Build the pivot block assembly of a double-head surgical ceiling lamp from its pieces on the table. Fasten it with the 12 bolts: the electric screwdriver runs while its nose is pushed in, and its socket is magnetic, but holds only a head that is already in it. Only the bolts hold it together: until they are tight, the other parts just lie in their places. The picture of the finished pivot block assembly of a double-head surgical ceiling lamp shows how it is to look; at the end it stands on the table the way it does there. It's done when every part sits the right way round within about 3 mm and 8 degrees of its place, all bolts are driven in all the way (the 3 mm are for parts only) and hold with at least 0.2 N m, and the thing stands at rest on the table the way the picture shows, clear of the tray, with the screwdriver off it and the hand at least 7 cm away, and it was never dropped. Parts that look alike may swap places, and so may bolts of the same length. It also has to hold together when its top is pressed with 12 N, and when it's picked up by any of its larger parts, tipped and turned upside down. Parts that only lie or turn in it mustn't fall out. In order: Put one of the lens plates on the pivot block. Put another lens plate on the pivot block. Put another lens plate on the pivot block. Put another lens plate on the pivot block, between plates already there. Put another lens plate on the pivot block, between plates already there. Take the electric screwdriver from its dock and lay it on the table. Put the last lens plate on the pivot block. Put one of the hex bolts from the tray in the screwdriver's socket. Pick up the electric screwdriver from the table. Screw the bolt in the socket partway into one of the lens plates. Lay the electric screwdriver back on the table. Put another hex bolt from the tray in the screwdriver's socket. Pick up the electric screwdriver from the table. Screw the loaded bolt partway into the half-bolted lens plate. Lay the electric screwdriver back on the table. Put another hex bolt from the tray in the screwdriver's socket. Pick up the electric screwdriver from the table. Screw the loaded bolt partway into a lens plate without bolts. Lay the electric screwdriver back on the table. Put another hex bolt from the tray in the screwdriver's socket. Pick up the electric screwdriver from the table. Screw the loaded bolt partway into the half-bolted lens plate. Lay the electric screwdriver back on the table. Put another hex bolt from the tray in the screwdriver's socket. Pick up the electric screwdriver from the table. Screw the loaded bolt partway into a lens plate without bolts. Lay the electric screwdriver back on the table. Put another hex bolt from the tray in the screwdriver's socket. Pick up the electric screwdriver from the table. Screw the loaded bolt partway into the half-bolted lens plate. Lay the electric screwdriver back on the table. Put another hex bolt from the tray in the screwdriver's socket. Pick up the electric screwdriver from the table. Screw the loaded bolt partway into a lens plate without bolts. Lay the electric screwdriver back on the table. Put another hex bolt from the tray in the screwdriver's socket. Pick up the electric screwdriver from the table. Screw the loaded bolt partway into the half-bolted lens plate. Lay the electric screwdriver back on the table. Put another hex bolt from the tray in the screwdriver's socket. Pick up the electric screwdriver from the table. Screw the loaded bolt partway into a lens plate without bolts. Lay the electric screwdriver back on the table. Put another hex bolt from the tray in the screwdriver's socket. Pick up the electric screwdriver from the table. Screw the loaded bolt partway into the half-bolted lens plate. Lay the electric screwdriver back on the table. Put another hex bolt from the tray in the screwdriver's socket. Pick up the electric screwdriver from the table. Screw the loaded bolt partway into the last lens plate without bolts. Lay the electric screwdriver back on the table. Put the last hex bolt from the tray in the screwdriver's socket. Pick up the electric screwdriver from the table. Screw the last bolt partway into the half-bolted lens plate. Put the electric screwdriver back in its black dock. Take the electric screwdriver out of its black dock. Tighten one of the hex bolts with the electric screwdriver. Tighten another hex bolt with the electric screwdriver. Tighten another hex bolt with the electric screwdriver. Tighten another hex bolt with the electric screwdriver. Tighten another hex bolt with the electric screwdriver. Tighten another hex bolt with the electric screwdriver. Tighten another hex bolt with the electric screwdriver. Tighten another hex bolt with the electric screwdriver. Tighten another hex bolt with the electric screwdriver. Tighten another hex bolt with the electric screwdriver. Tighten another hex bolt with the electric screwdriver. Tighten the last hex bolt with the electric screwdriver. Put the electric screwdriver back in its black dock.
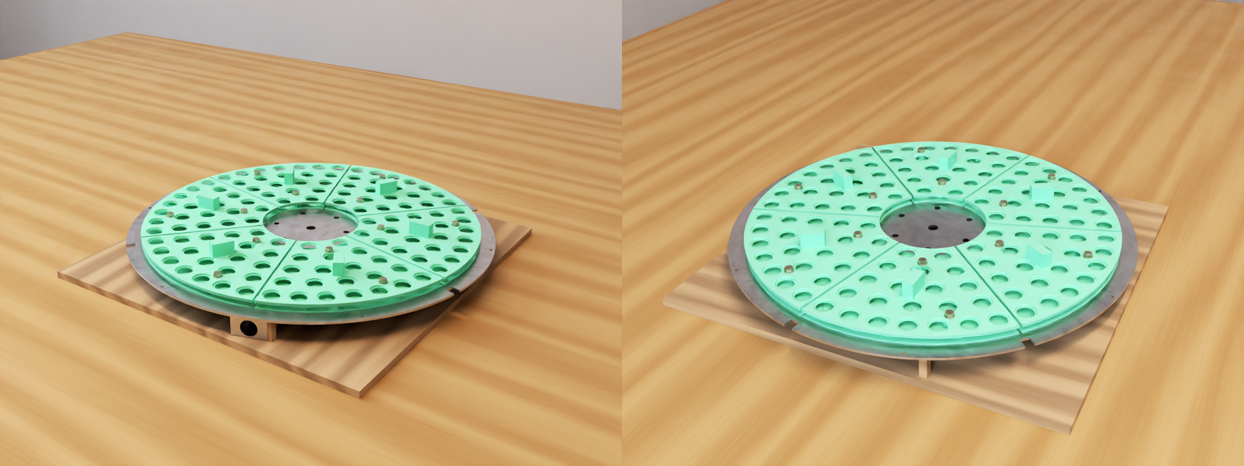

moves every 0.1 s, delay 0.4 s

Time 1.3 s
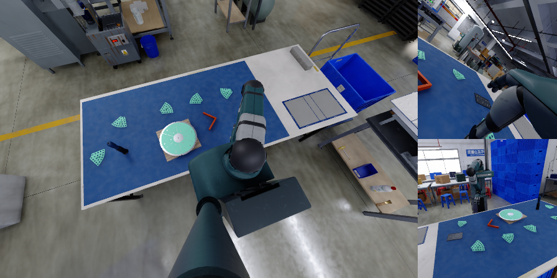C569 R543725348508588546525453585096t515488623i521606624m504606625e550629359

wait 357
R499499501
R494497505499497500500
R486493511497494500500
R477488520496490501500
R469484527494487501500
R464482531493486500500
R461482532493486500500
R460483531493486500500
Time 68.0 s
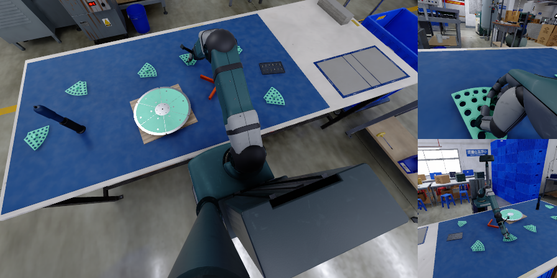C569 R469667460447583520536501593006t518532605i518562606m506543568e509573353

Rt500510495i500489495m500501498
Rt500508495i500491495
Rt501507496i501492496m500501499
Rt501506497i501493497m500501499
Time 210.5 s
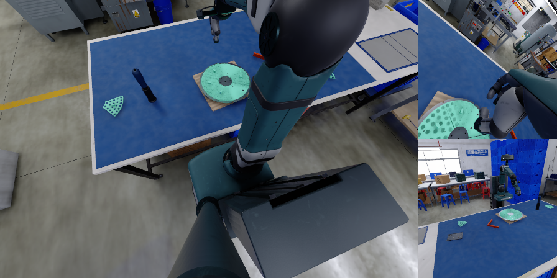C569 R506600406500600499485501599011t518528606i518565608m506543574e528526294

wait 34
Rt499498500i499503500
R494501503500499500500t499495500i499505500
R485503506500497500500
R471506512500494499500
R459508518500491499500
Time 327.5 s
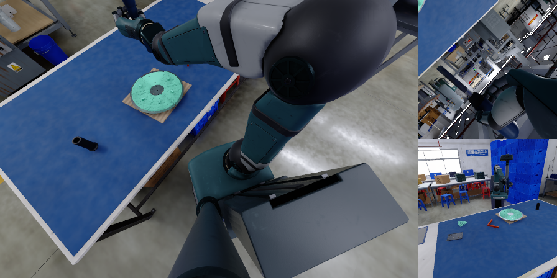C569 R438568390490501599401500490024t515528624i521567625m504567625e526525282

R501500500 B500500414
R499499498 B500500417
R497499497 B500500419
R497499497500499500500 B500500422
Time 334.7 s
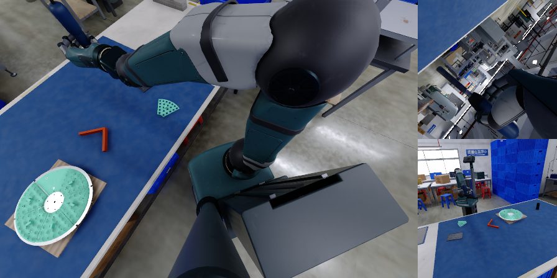C569 R407568357459501591409500459024t516528624i521566625m504566625e524525282

R505500506 B505500576
R505499506500502500500 B505500572
R505499507 B505500567
R507499509500502500500 B505500561
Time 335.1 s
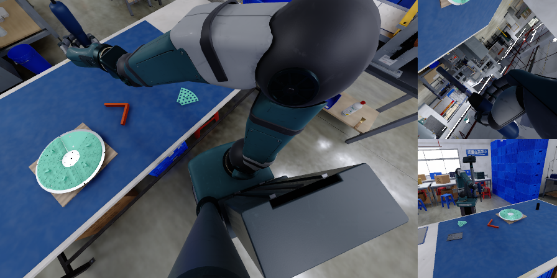C569 R407568357460501592408500460024t516528624i521566625m504566625e524525282

R508499510501502500500 B504500556
R508499510501503501500i499486496 B504500552
R508499511500503501500 B503500545
R509500512499503500500 B503500539
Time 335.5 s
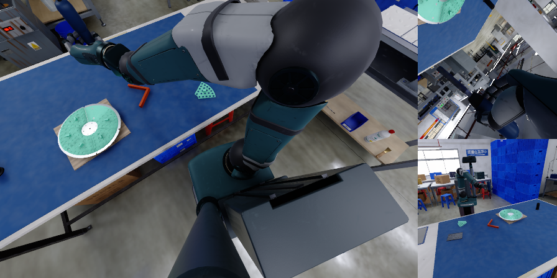C569 R409568360462501592408500462024t516528624i521566625m504566625e525525282

R511499512500503500500 B503500532
R511499512500503500500 B502500525
R511500513500504500500 B501500518
R512499513500504500500 B501500511
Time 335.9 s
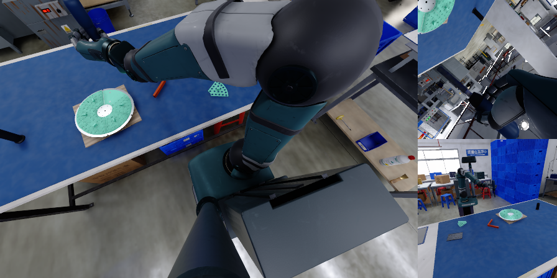C569 R413568365466500594406499466024t516528624i521567625m504566625e525525282

R512499514500504500500
R511500513500503500500
R509500510500503500500
R507499506
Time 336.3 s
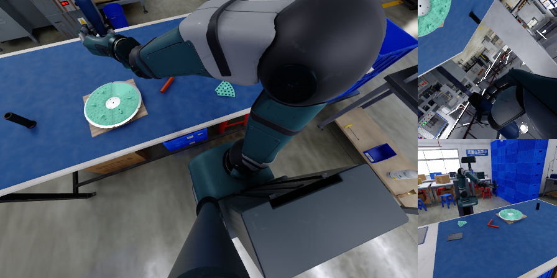C569 R417568370470501595405500470024t516528624i521567625m504566625e525525282

R504499503
hold
hold
hold
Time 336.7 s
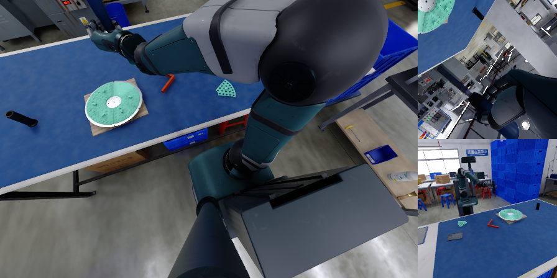C569 R421568374474501597403500474024t516528624i521567625m504566625e525525282

Rt500520494
hold
hold
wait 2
Ri500487496
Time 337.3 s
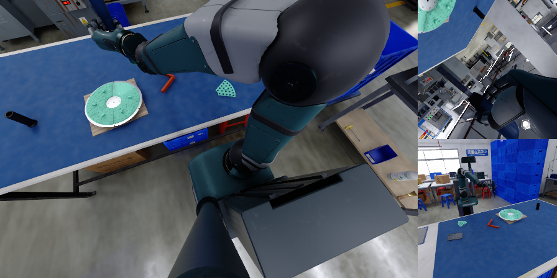C569 R422568375475501597403500475024t516528624i521566625m504566625e525525282

hold
Rm500493498
hold
hold
Rt500520494i499488496m500493497
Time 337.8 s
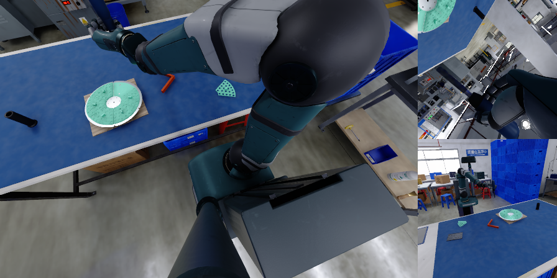C569 R422568375475501597403500475024t515527624i521566625m504566625e525525282

hold
R500497500t500519494
R500490500t501520494
R500482499t501521493i500487496
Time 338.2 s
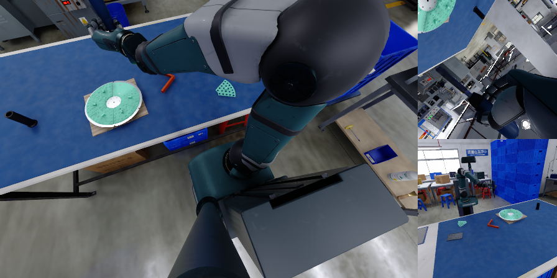C569 R422568375475501597403500475024t515527624i521566625m504566625e525525282

R501476499499500500500t501522493i500486496
R503478500496501501500m501492497
R509495502490502501500t501523492i499486495
R513514503484503502500
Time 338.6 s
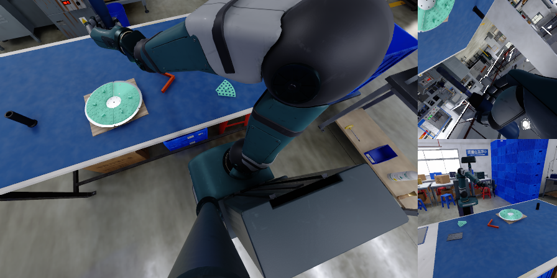C569 R422566375475501597403500475024t515527624i521566625m504566625e526525282

R515525504480504503500m500492497
R515528504478506503500
R516529504478507503500t501525492i500484495m500491497
R516529504479507503500t501525491
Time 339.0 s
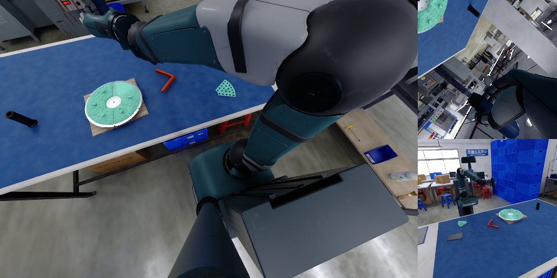C569 R424562375476510597403496476024t515527624i521566625m505566625e529524279

R516528505479508504500
R516528507479510504500t501524492i499485496
R516528507479510504500t502523493i498486496m500491497
R516528507480511503500t502522493
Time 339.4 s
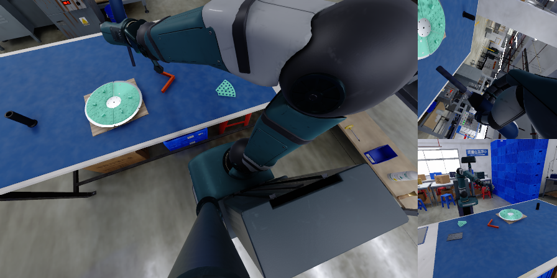C569 R431575376483538591402485488023t515528624i521566625m505566625e530524278

R516529506480511503500t502521493i499487496m500492497
R516531506481512504500t501520494i500488496m500493497
R517531505482513504500t500518494i500489496
R518531504482513504500
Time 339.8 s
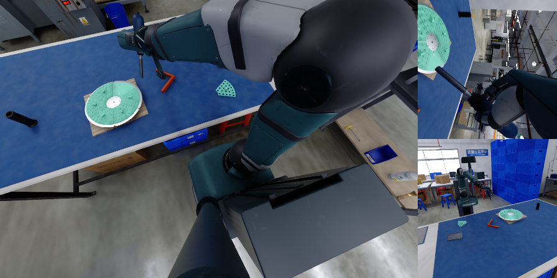C569 R437588378492563577403479507024t515528624i521566625m505566625e529524280

R518532503483513503500i499489497
R518533503483514503500t501521493i499488496
R518534504484514504500t502526491i499485495m500491496
R518534504485515503500t502527491i499484495
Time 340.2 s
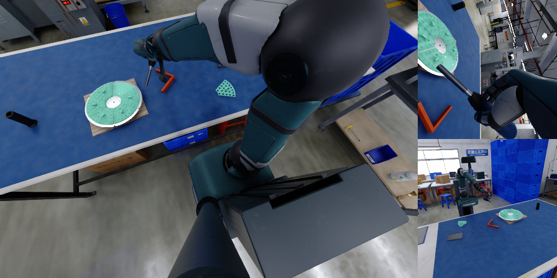C569 R444602379499582557407478530024t515527624i521566625m505566625e526525283

R517534505485515503500t502528490i499482494m500489496
R517534505485516503500
R518534504486516503500i500483494
R517532503487515503500t502526491i500484495m500490496
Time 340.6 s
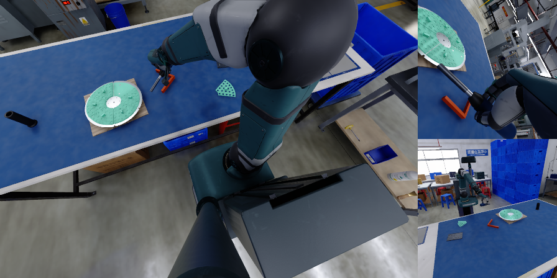C569 R451617379504593536417483553024t515527624i521566625m505566625e522525288

R515531503489513502500t502525492i500485496m500491497
R511531502492509501500t502523493i499486496
R508530501496506501500t502522493i499487496m500492497
R506528501498503501500t502520494i499488496
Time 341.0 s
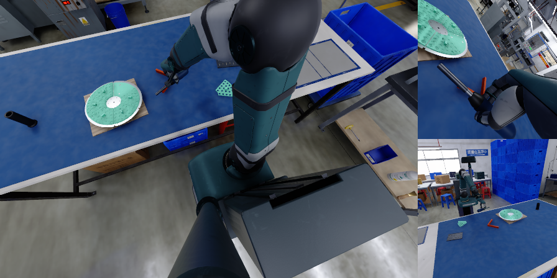C569 R458632380505599513432493573023t515527624i521566625m504566625e518527296

R504522501t501518495i499489497m500493497
R502515501500500500500t501517495i499490497
R501506501
hold
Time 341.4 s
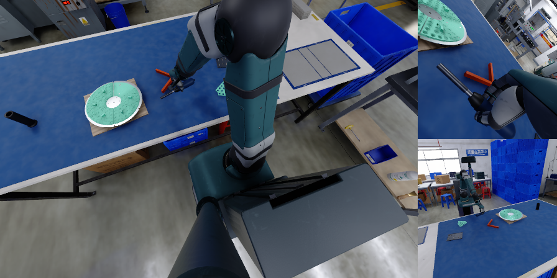C569 R462645380503600503442500581024t515527624i521566625m504566626e514530304

R501499501t502518495
R501499500t502519494i500489496
Rt502520494i500488496m501492497
hold
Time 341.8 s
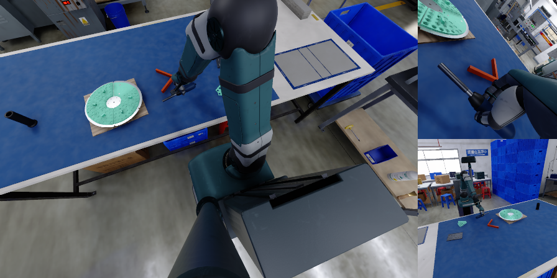C569 R463651380503600502442500582024t515527624i521566625m504566625e511532308

Rt502522493i500487496
Rt502523492i499486496m500491496
hold
hold
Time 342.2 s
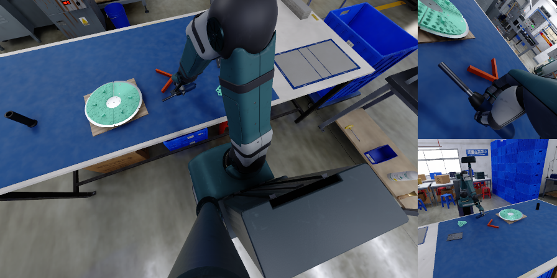C569 R463651380503600503442500582024t515527624i521566625m504566625e511532308

R501502501500499499500t502522493
R501507501
R500511501501498499500
R500514500502497499500i500486496
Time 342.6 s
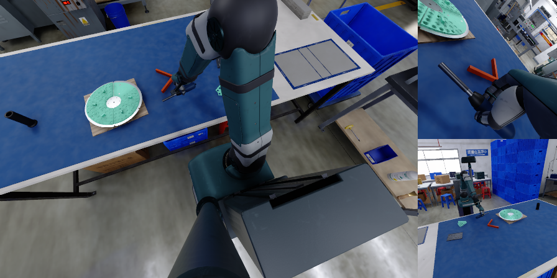C569 R463651380503600503442500582024t515528624i521566625m504566625e511532308

R500515500t501521494
R500515500501498499500i500487496m500492497
R500512500501498499500t501520494
R500508500
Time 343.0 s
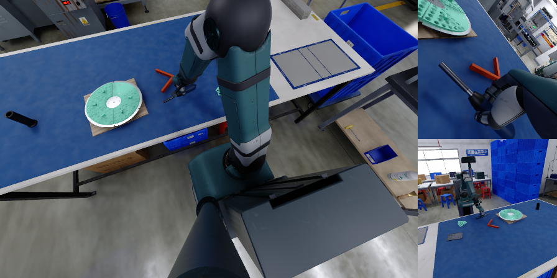C569 R463655381505600503441500580024t516528624i520566625m504566625e510533310

R500505500t501520494i500488497
R501504500t501519494i500489497
R501503500
Ri499489497
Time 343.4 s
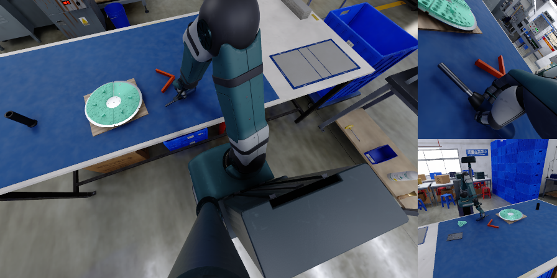C569 R463661380506600505438500579024t515527624i521566625m504566625e508536314

Rt501518495
Rt501519495
Rt501519494
hold
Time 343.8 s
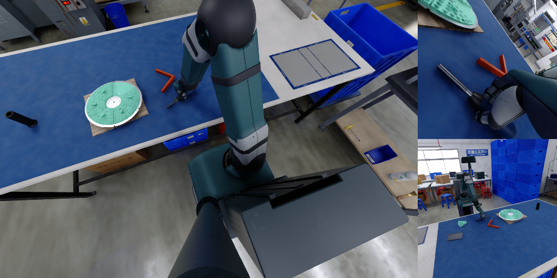C569 R463663381506600505438500579024t515527624i522566625m504566625e507537316

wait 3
R501500500t501514497i500492498m500494498
Rt500504499i500498499m500498499
Rt500499500i500501500m500501500
Rt500497500i500503500m500504500
Rt500495500i500505500m500506500
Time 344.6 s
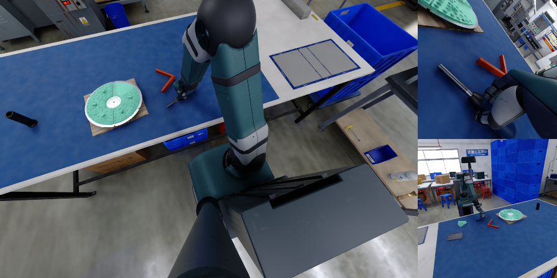C569 R463663381506600505438500579024t515527624i521566625m504566625e507537316

Rt500491500i500509500m500509500
Rt500493500i500507500m500506500
Rt500496500i500503500
hold
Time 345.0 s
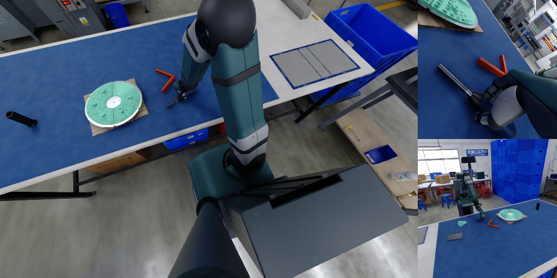C569 R463663381506600505438500579029t515525624i521569625m504569625e507537316

hold
Rt500494500i500506500m500506500
Ri500507500m500507500
hold
Rt500497500
hold
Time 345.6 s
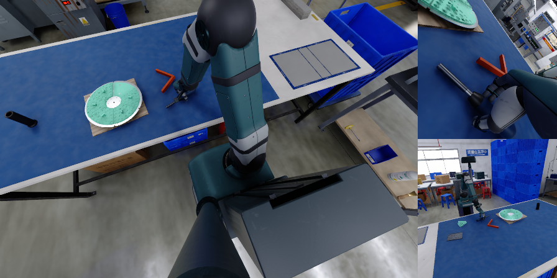C569 R463663381506600505438500579043t515518624i521575625m504576625e507537316

hold
R500499500t500498500i500502500m500502500
R500497500t500498500
R500493500
R500487500
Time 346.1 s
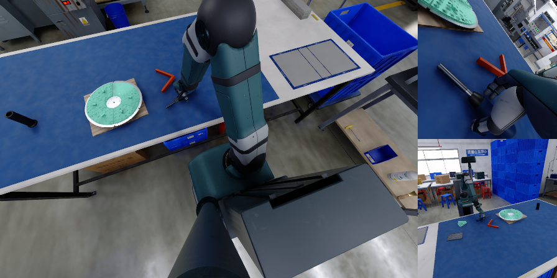C569 R463663381506600505438500579056t515511624i521582625m504582625e507537316

R499481500
R500476500
R501477500
R501486500
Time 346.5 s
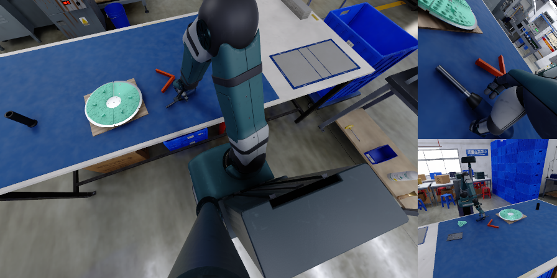C569 R463661381506600505438500579059t515510624i521584625m504584625e507536315

R500495500
hold
hold
hold
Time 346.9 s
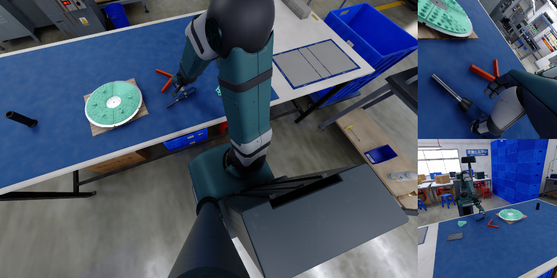C569 R463651381506600505438499579059t515510624i521584625m504584625e511532309

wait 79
Ri500501500
Rt500496501i499505501m500493498
Rt500489501i497512501m501474486
Rt500483499i495518499m502463467
Rt500483498i495516498m502470458
Rt500488498m502484464
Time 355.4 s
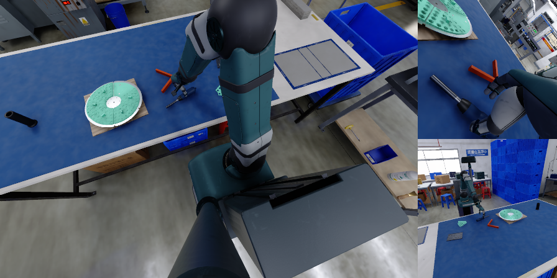C569 R463651381506600505438500579060t515510624i521584625m504584625e511532308

hold
Rm500499492
Rm500499497
R501499500
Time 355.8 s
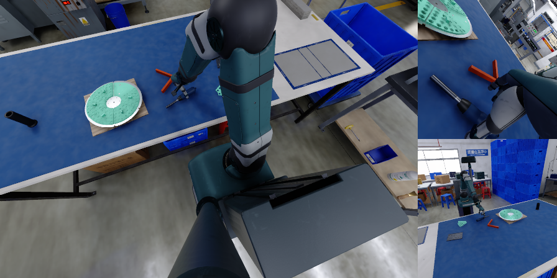C569 R463651381506600505438500579069t515492624i516604624m506546588e511532308

R502493501
R504486502500501500500t500506501i500496501
R518486507499505500500t500515501i499487501
R534491515499510501500t500515500
R546497519499514501500t500512495i500492499
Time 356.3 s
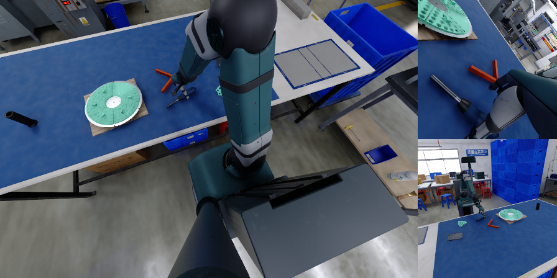C569 R463651381506600505438500579070t515488623i515604624m506544575e511532308

R551501519499515501500t500510489i500493490
R554503517499515501500t501512484i501490484
R555505516500515501500t501511486i501489483
R555505515500516501500t501512492i501490490
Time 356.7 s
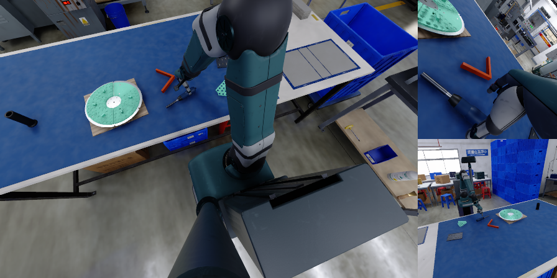C569 R470646384506600504444500583052t515501624i515592626m506543575e515530305

R555504512499516502500t500510496i501490496
R556503509499516501500t501510499i501489499
R556503506500515501500t500501499i500498499m500500499
R551506504500514501500t500505498i501494497m500500497
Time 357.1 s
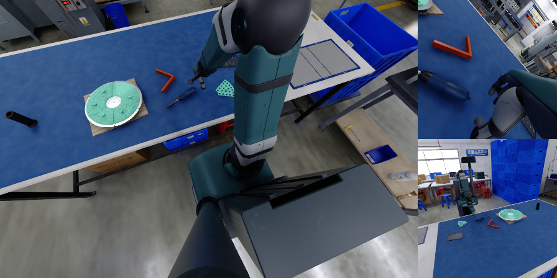C569 R490647390504600502464500593031t516515610i516579611m506543575e521530307

R545510503500512501500t501511496i502490495
R533517501500508500500t501515495i502486494m500500497
R521523500500505500500t502513496i502489496m500500497
R511523499t501508498i501493499m500500497
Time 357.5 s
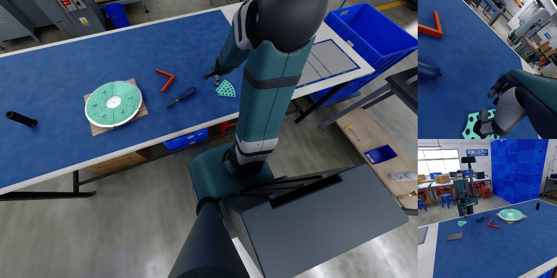C569 R512649394501600500486500599015t517526606i517568607m506543574e526530308

R505517499t500490505i498509506m500500502
R502509499i498510505m500499504
R501503500i498510504
Rm500500502
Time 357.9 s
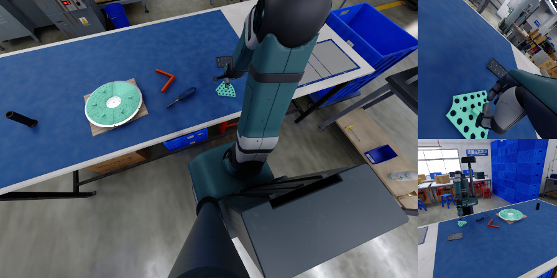C569 R525655394500600500499500600000t518538602i519557602m506543571e530532313

Ri500501501m500501501
Rm500501501
hold
hold
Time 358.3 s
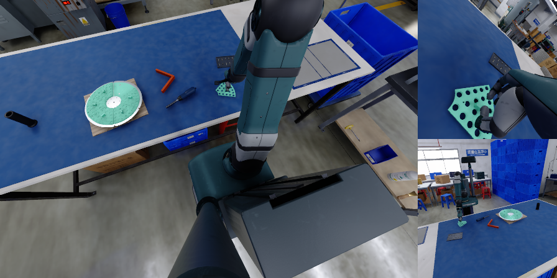C569 R526660394501600500499500600009t518530606i518564607m506542573e530533316

hold
R500504501
R500510503
R501514503
R501513502
R501512500
R500510500
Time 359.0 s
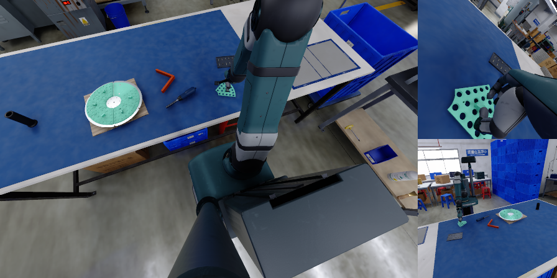C569 R526661394501600500499500600011t518528607i518566608m506543574e530534317

R500508500
hold
hold
hold
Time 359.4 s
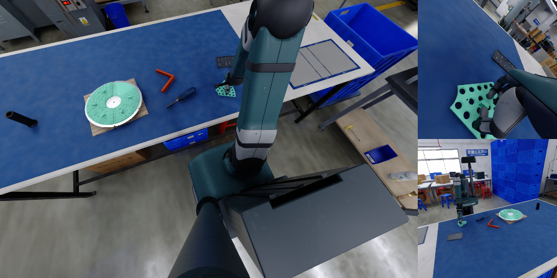C569 R526666395501600500499500600011t518528607i518566608m506543574e530536322

hold
hold
Rt500505500i500495500
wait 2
Ri501495500
Rt500501500
Rt500502500i501496501
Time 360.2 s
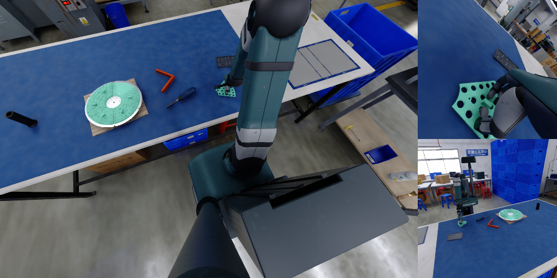C569 R526667395501600500499500600010t518529607i518565608m506543574e530537324

Rt500503500
Rt500503500i500499500
Rt500501499i500499499
Rt501505496i501493496m500500498
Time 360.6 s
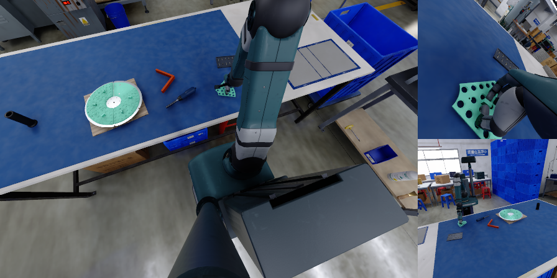C569 R526668395501600500499500600003t518533607i519558608m506543574e530537324

Rt501510493i502489493m500500497
Rt501511494i502489494m500500497
Rt501510495m500500497
Rt500509496i501491496m500500497
R500496500t501508496i502492496m500500497
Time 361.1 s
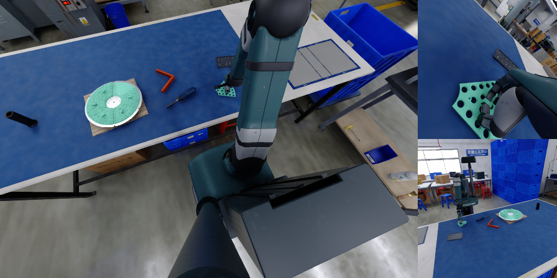C569 R526668395501600500499500600000t518536606i519556607m506543574e530537324

R501492500t501507497m500500497
R501489500t501505497i501494496m500500497
R500490501t500504498i499495497m500500497
R500494500t500503499i499496498m500500497
